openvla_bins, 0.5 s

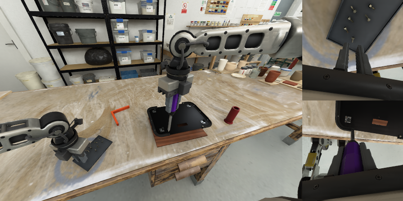R 79 25 388, 0 82 57, 82 -33 48, 29. L -289 242 430, 0 82 57, 99 9 -12, 15. Base. Head -20 35. Camera 484, 0 -82 -57

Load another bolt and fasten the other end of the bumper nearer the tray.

128 138 135 128 128 128 1 126 140 137 129 151 144 23 128 128 128 128 128
